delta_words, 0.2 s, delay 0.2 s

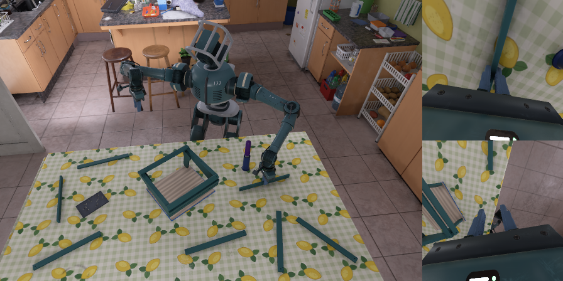R -432 940 1249, -12 99 -4, -53 -3 85, 34. L 285 1262 961, 0 100 0, -30 0 95, 10. Base. Camera 1283, -1 70 72, 100 2 0

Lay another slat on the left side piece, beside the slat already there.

R right 10 near 9 tipnear 1 ccw 2 tipright 3 open 9 L left 1 up 16 tipaway 0 close 10
